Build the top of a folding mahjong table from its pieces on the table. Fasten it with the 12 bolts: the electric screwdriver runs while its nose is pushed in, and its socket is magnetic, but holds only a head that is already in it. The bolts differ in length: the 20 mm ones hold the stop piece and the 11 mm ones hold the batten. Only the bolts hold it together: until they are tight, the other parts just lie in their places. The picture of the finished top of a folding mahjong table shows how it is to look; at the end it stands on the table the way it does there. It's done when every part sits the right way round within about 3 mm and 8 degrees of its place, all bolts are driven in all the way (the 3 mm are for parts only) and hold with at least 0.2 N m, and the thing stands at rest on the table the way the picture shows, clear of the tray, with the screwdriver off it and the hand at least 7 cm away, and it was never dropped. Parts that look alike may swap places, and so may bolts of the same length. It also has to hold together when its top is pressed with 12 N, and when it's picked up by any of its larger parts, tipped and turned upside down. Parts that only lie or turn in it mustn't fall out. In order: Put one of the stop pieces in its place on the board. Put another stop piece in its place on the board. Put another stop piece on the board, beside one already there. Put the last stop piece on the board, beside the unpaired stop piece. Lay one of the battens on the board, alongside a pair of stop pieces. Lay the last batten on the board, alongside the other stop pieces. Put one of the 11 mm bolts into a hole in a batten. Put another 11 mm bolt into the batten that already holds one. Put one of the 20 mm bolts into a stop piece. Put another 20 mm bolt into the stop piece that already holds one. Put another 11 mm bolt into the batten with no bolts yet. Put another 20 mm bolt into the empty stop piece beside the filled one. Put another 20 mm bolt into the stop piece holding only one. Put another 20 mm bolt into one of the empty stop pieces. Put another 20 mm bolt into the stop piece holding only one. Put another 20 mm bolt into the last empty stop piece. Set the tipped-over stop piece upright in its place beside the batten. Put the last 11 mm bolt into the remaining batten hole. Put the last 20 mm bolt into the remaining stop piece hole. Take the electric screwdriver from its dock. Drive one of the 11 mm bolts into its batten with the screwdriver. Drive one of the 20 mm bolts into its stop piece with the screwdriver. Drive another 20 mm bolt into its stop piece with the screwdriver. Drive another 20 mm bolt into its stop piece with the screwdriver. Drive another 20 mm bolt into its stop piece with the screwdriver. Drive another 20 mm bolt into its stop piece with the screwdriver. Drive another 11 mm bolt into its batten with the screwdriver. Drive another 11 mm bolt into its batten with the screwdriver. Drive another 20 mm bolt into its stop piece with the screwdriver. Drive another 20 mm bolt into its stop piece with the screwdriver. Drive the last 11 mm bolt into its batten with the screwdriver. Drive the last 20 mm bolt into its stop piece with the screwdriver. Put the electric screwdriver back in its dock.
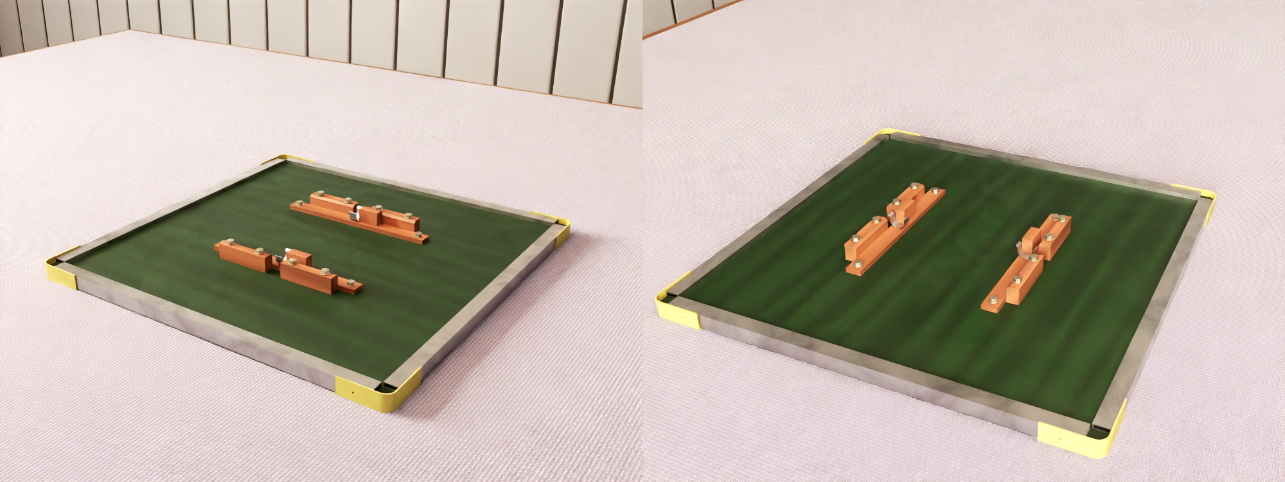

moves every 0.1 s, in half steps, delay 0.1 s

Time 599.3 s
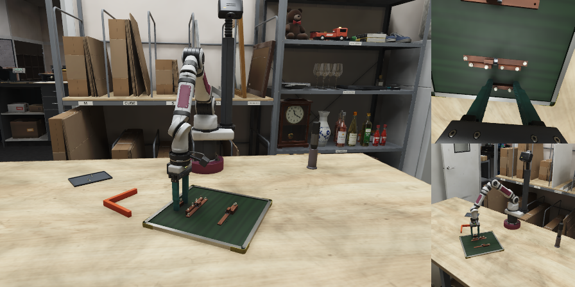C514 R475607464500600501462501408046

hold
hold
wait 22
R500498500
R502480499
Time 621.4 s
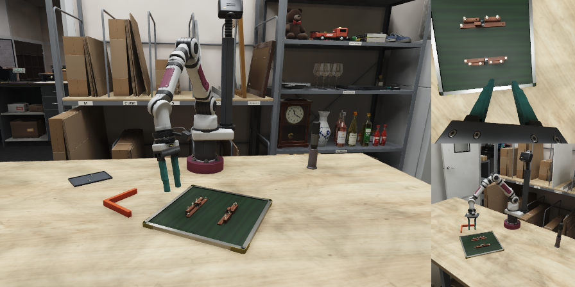C514 R467590461517597484446496416034

R402496548494510494494
R403498552493510492500
R404500553493510492494
R405502555493510492500
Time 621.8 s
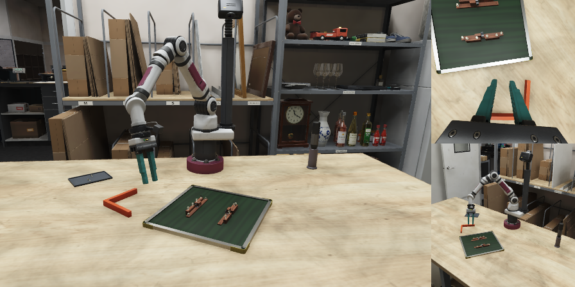C514 R447589472522595477439494421022

R407502557493510492494
R408502559493510492500
R408504559493510492496
R409506560493510492500
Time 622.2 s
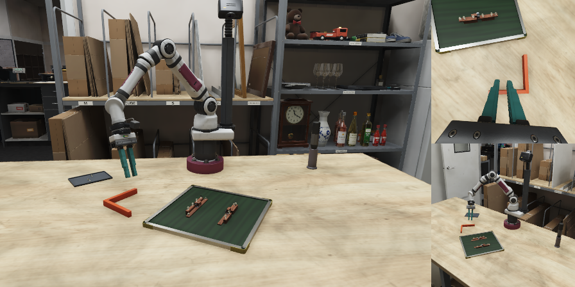C514 R428590484526592470434494425012

R409506562493510492500
R412506564493510492500
R412508565493510492500
R415510567493510492500
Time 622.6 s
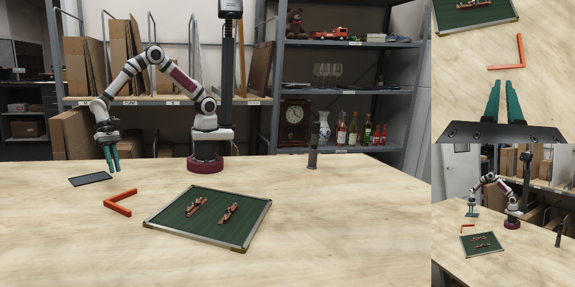C514 R410591496530588462428495431012

R416512571493510492500
R417512572493510492500
R419514574493512492500
R422518575493510492500
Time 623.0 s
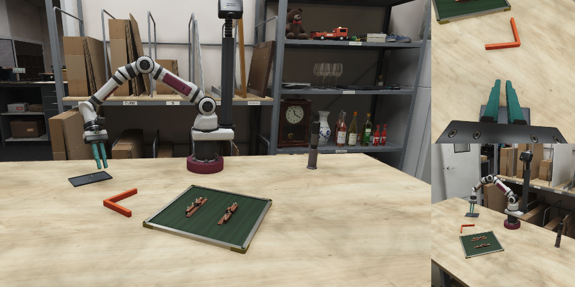C514 R393592511533583455423496436012

R424520576493510492500
R428522573493510492500
R434526569493510492500
R446530558496508493500
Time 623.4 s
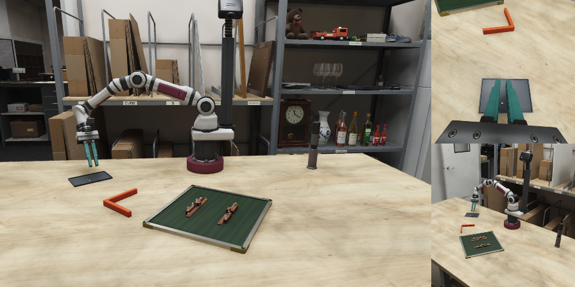C514 R378596526535578448419498442012

R459532548496508495500
R471532533496506495500
R482530521497506497500
R491520510
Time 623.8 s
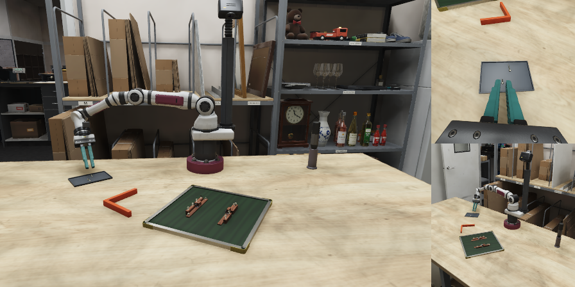C514 R371602535536575444416500446012

hold
R498502501
hold
hold
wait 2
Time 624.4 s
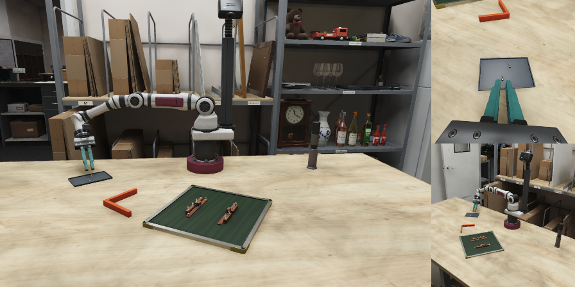C514 R370604536535574443415500447012

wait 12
R509504489
R517510475
R519518475
R512520485497500499500
R506518494
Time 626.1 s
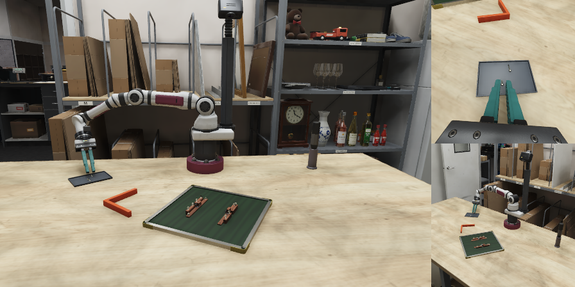C514 R373606532535574443415500447012

R501512497500500500489
hold
hold
hold
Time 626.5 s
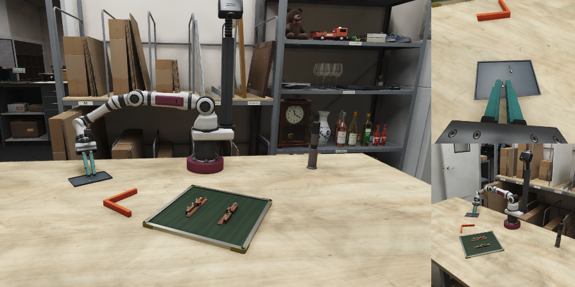C514 R373608531536574443415500447007

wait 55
R502490499499498503500
R503472497497496505500
R513456483495484510500
R530450463489470516500
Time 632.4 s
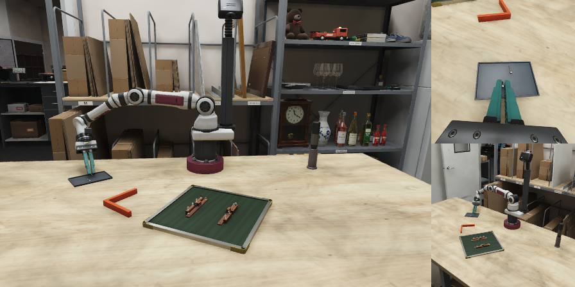C514 R374606531535574443416498446006

R547454444486460520500
R556462435484454520500
R563468430481452519500
R567474429481450519500
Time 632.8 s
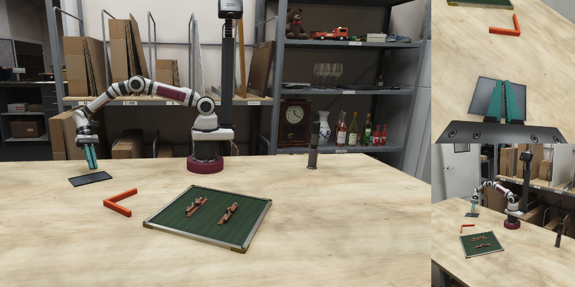C514 R382597521538575446433482428006

R569478430482450521500
R571482430482450521500
R570484432479450520500
R569484435479450520500
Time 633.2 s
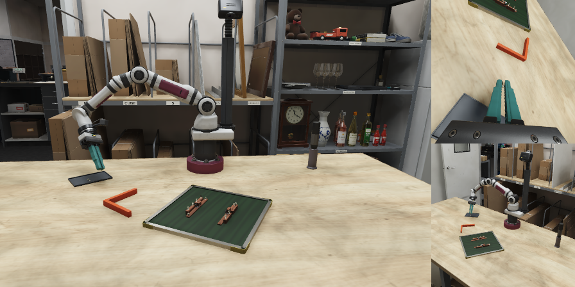C514 R395593507545575451465464413006

R569486436479450520500
R570490438479452520500
R571494442479452520500
R571496442479452520500
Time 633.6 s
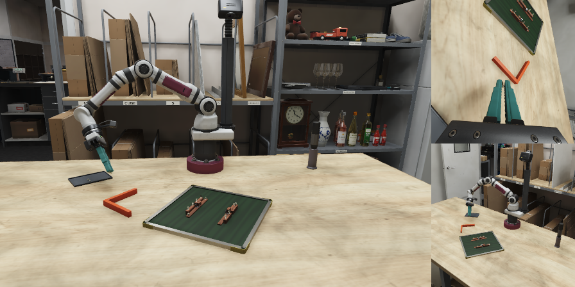C514 R410590494550575457502449414006

R570496445479450520500
R570496445477450518500
R571498447477452518500
R571498448477452518500
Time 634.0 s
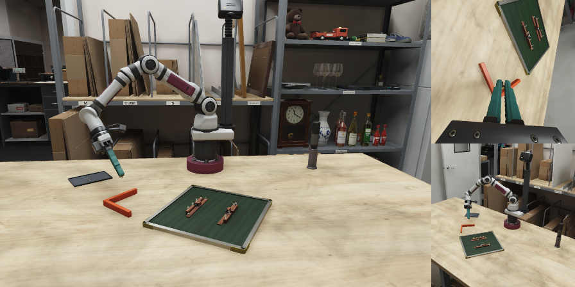C514 R424589482553577464538441429006

R570500451477452518500
R573500452476452517500
R573500454476452517500
R574502456476452517500
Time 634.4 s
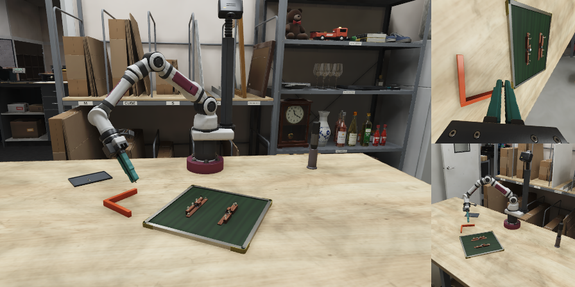C514 R439589472554579469566438457006

R574502456475452515500
R576502455475452515500
R576504455473452515500
R577506459473452515500
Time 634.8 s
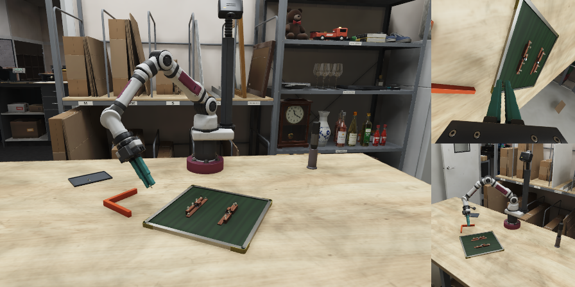C514 R454590463554580475582443493006

R578508461475452513500
R578508461475452513500
R578510463473452513500
R581510464472454511500
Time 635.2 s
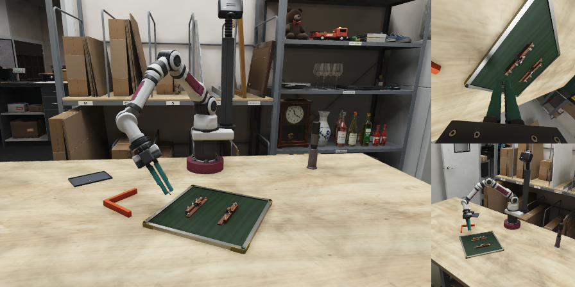C514 R470591455553582479583454531006

R581512466472454511500
R584514467472452511500
R583518470472452511500
R581522472474454511500
